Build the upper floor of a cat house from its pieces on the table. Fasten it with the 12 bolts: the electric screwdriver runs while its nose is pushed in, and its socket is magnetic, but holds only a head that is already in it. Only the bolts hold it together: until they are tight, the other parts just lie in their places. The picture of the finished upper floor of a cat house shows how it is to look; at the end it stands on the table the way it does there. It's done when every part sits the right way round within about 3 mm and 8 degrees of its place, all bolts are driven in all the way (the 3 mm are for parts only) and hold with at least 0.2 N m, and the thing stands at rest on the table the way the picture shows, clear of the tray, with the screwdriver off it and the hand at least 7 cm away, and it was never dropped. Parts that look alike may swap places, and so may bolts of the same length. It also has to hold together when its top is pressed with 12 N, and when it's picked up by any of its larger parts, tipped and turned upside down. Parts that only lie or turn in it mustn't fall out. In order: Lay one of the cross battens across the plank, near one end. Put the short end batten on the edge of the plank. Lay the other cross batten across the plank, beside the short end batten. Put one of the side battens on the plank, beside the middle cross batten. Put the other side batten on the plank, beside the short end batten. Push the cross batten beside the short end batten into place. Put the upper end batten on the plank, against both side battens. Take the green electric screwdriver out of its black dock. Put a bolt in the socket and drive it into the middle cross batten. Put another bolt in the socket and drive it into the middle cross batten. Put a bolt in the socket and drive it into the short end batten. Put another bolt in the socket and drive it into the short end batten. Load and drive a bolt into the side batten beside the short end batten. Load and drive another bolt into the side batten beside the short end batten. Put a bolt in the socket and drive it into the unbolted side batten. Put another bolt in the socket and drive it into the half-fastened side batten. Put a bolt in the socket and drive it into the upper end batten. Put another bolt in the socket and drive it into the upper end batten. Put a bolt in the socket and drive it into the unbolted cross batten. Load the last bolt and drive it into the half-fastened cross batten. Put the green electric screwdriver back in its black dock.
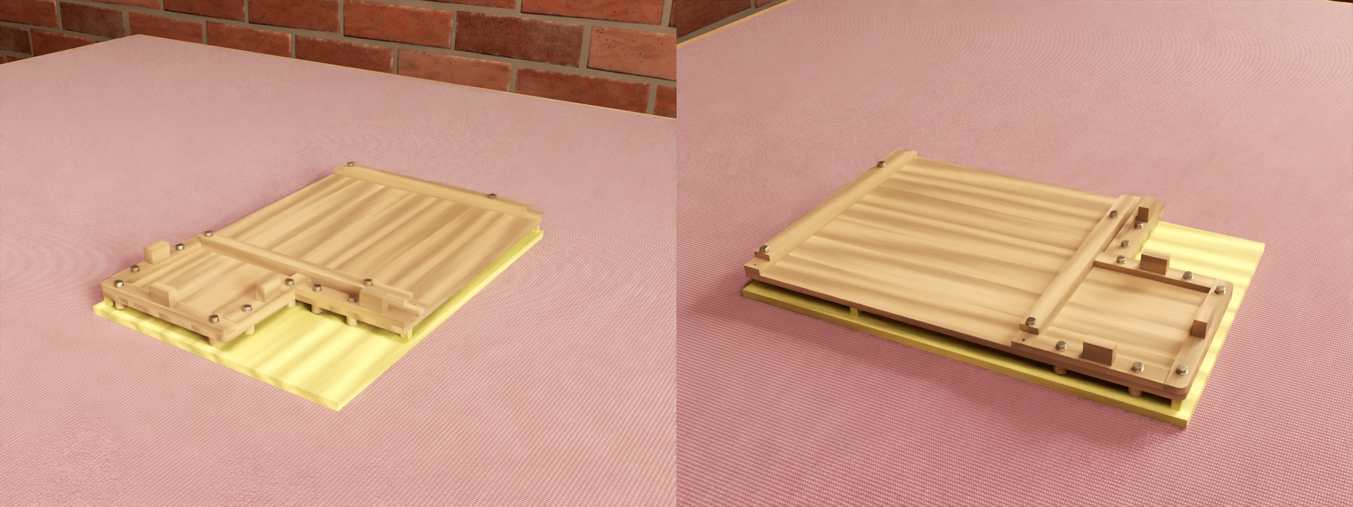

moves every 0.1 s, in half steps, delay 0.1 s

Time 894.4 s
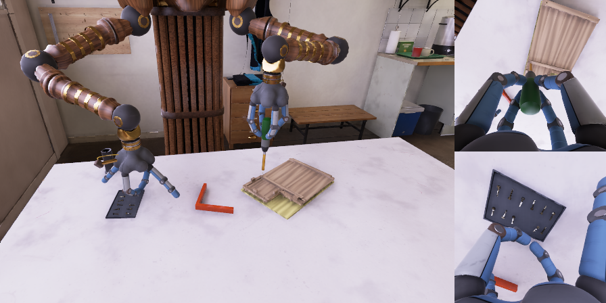C528 R423648449501600500529500596005t500488663i646500658m500512662r354500658e335550498 L536600476499600500597501523029t500525678i524500678m500476678r475500678e610540550

Lt504473483
Lt504473483
Lt504473483
Lt504473483
Lt504473483
Lt504473483
Lt504473483
Lt504473483
Lt504473483
Lt504473483
Lt504473483
Lt504473483
Lt504473483
Lt504473483
Lt504473483
Lt504473483
Lt504473483
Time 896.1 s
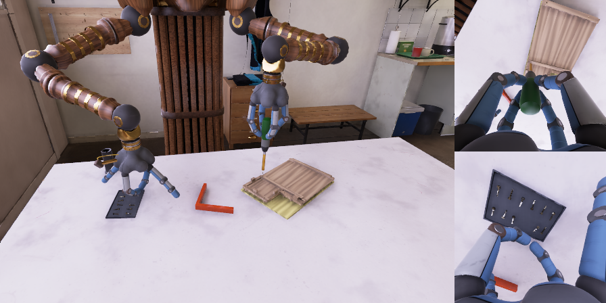C528 R423648449501600500529500596005t500488663i646500658m500512662r354500658e335550498 L536600476499600500597501523029t500525678i524500678m500476678r475500678e610540550

Lt504473483
Lt504473483
Lt504473483
Lt504473483
Lt504473483
Lt504473483
Lt504473483
Lt504473483
Lt504473483
Lt504473483
Lt504473483
Lt504473483
Lt504473483
Lt504473483
Lt504473483
Lt504473483m502539472
Lt504473483
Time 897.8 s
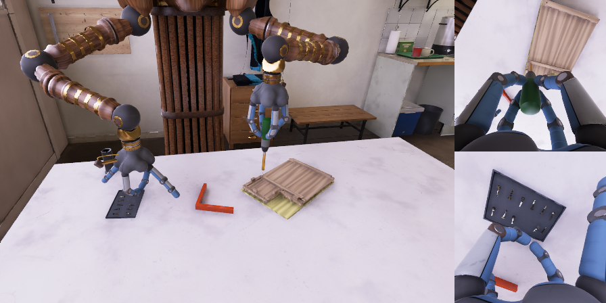C528 R423648449501600500529500596005t500488663i646500658m500512662r354500658e335550498 L536600476499600500597501523029t500525678i524500678m500476678r475500678e610540550

Lt504473483i459500470
Lt504473483i459500471
Lt504473483
Lt504473484
Lt504473484
Lt504473484
Lt504473484
Lt504473484
Lt504473483m501539473
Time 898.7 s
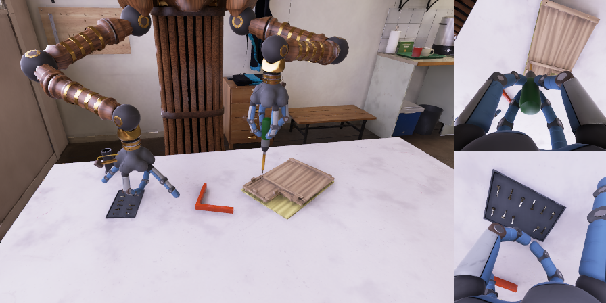C528 R423648449501600500529500596005t500488663i646500658m500512662r354500658e335550498 L536600476499600500597501523029t500525678i525501678m500476678r476500678e610540550

Lt504473483
Lt504473484
Lt504473483
L500498502t504473483
L500500504t504473483
L501504506t504473483
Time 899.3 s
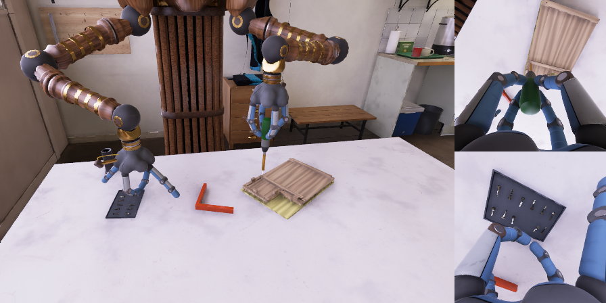C528 R423648449501600500529500596005t500488663i646500658m500512662r354500658e335550498 L536601476499600500597501523029t500525678i525501678m500476678r476500678e610540550

L500506504t504473483
L500506502t504473483
L500504502t504473483
L500504502t504473483
L500504502t504473483
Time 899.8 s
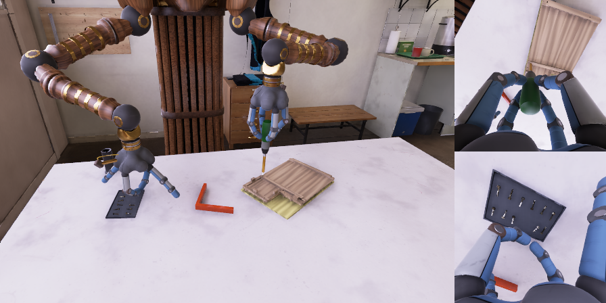C528 R423648449501600500529500596005t500488663i646500658m500512662r354500658e335550498 L536603476499600500597501523029t500525678i525501678m500476678r476500678e610541550

Lt504473483
L500498502t504473483
Lt504473483
Lt504473483
Lt504473483
Lt504473483m500539472
Lt504473483
Lt504473483
Lt504473483i458500470
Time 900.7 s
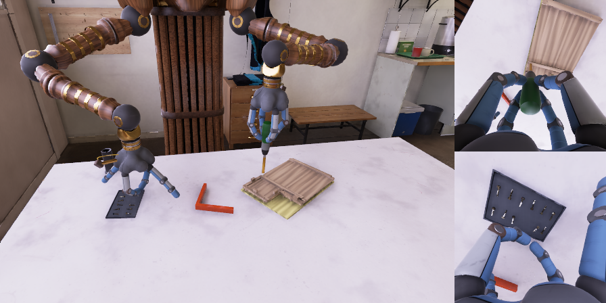C528 R423648449501600500529500596005t500488663i646500658m500512662r354500658e335550498 L537604476499600500597501523029t500525678i524500678m500476678r475500678e610542551

Lt504473483
Lt504473483
Lt504473483
Lt504473483
Lt504473483
Lt504473483
Lt504473483
Lt504473483
Lt504473483
Lt504473483
Lt504473483
Lt504473483
Lt504473483
Lt504473483
Lt504473483
Lt504473483
Lt504473483
Lt504473483
Lt504473483
Lt504473483
Lt504473483
Lt504473483
Lt504473483
Lt504473483
Lt504473483
Lt504473483
Lt504473483
Lt504473483
Lt504473483
Lt504473483
Lt504473483
Lt504473483
Lt504473483
Lt504473483
Lt504473483m501538473
Lt504473483i459500471
Lt504473483
Lt504473483
Lt504473483i458500470
Lt504473483
Lt504473483r534501477
Lt504473483i459500471
Lt504473483
Lt504473483
Lt504473483i458500470
Lt504473483
Lt504473483
Lt504473483i459500471
Lt504473483
Lt504473483
Lt504473483
Lt504473483i458500470
Lt504473483
Lt504473483
Lt504473483i459500471
Lt504473483
Lt504473483
Lt504473483
Lt504473483
Lt504473483
Lt504473483
Lt504473483
Lt504473483
Lt504473483
Lt504473483
Lt504473483
Lt504473483
Lt504473483
Lt504473483
Lt504473483
Lt504473483
Lt504473483
Lt504473483
Lt504473483
Lt504473483
Lt504473483
Lt504473483
Lt504473483
Lt504473483
Lt504473483
Lt504473483
Lt504473483
Lt504473483
Lt504473483
Lt504473483
Lt504473483
Lt504473483
L498500504t504473483
L498506504t504473483
L500508502t504473483i458499470
L500506502t504473483
L500506502t504473483
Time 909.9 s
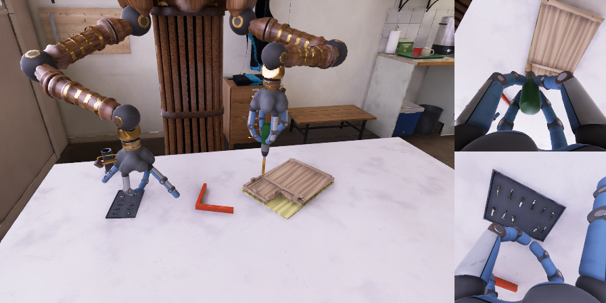C528 R423648449501600500529500596005t500488663i646500658m500512662r354500658e335550498 L537606476499600500597501523029t500525678i524500678m500476678r475500678e610543551

L500506502t504473483i459500471
L500508502t504473483
Lt504473483
Lt504473483
Lt504473483i460500472
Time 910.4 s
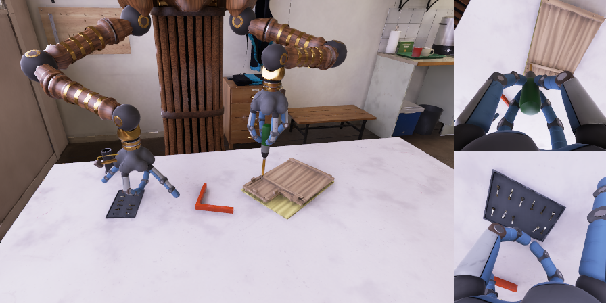C528 R423648449501600500529500596005t500488663i646500658m500512662r354500658e335550498 L537607476499600500597501523029t500525678i524500678m500476678r475500678e610544551

L498506504t504473483
Lt504473483i459500471
Lt504473483
Lt504473483i460499472r534501478
Lt504473483
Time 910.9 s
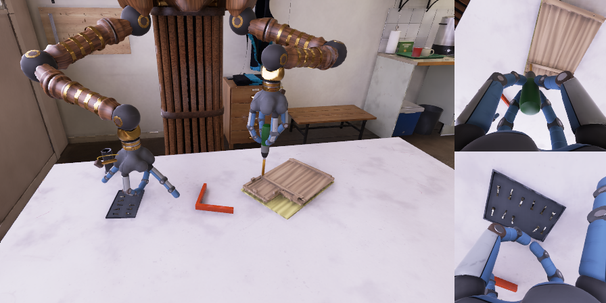C528 R423648449501600500529500596005t500488663i646500658m500512662r354500658e335550498 L537607476499600500597501523029t500525678i524500678m500476678r476500678e610544551

Lt504473483
L500506502t504473483i459500471e471592507
Lt504473483
R496504502 Lt504473483
R490508503500504502500 Lt504473483i460500472
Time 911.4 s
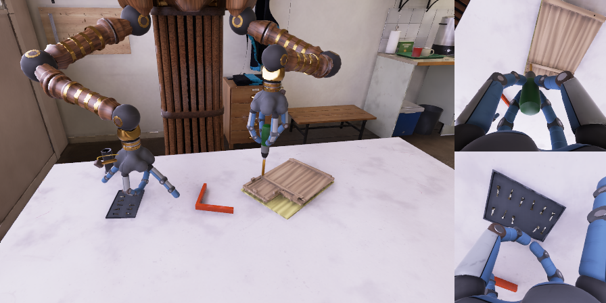C528 R423648449501600500529500596005t500488663i646500658m500512662r354500658e335550498 L537607476498600500597502523029t500525678i524500678m500476678r476500678e607555552

R487512505500506502500 Lt504473483
R485514506500506500500 L500506504t504473483
R488514505 Lt504473483i459500471
R496512502 L500506502t504473483
R500512502 Lt504473483
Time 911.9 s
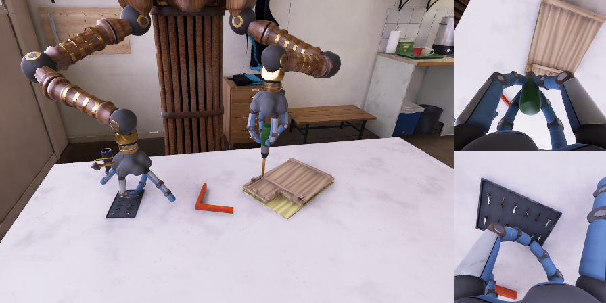C528 R420652450500600501533499595005t500488663i646500658m500512662r354500658e333552500 L536607476499600500597501523029t500525678i524500678m500476678r476500678e607555552

R500510502 L500508502t504473483i460500472
R500506502e505500493 Lt504473483
R502502502 Lt504473483
Lt504473483
Lt504473483
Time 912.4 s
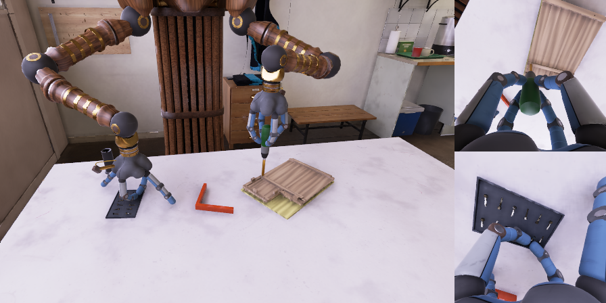C528 R420655450500600501533500595005t500488663i646500658m500512662r354500658e334552500 L536608476499600500597501523029t500525678i524500678m500476678r476500678e607556552

Lt504473483
L500506504t504473483
L500508504t504473483
Lt504473483
R500500502 Lt504473483
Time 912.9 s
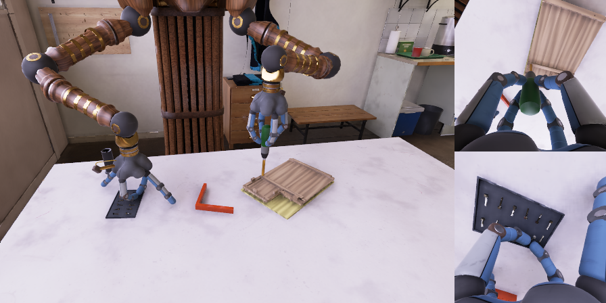C528 R420655450500600501533499595005t500488663i646500658m500512662r354500658e334552500 L536608476499600500597501523029t500525678i524500678m500476678r476500678e606556552

R500502502t500501500m500499500 Lt504473483
R500502502t500505500m500496500 Lt504473483
Lt504473483
Rt500504501m500496501 L500508502t504473483i459499471
Rt500501500m500498499 Lt504473483
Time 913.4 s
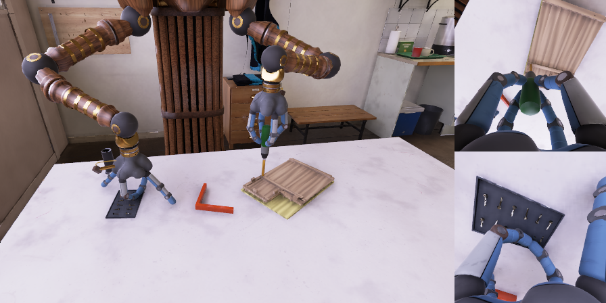C528 R420655450500600501533500595000t500492663i646500658m500509663r354500658e334553500 L536608476499600500597501523029t500525678i524500678m500476678r476500678e606556552

Rt500503497i497500502m500494496r504500504 Lt504473483i460500472
Rt500505495i493500506m500491493r508500506 Lt504473483
Ri492500506r508500506 Lt504473483
Rt500505497i492500506m500492495r508500506 Lt504473483
Ri492500506r508500506 Lt504473483
